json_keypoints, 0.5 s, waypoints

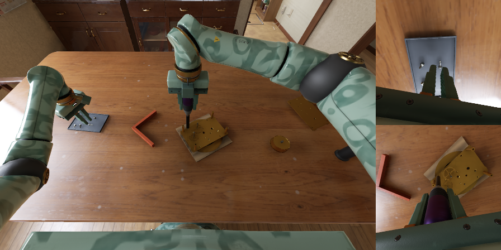R 501 -1 169, -1 0 -100, -2 -100 0, 34. L 540 432 36, 0 -1 -100, -93 38 0, 11. Base. Head 0 55. Camera 167 0 532, 57 0 -82, 0 -100 0
{"right": {"points": [501.8, -1.0, 288.5, 501.3, 26.3, 168.6, 500.4, -27.4, 168.4]}, "left": {"points": [540.5, 433.1, 155.8, 526.2, 438.0, 35.8, 554.5, 426.5, 35.9]}, "base": [0.0, 0.0, 0.000], "head": [-0.001, 0.961]}

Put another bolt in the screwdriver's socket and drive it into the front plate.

{"right": {"points": [501.9, -0.4, 286.5, 500.7, 9.7, 166.5, 500.4, -10.3, 166.5]}, "left": {"points": [548.2, 432.4, 156.1, 533.5, 427.8, 36.1, 562.8, 436.6, 36.0]}}
